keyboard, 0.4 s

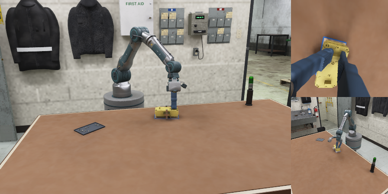R 168 482 1405, 0 98 -20, -7 -20 -98, 17. Base. Camera 550, -1 28 96, 100 2 0

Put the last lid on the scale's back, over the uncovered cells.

> a3 s2 q2 x8
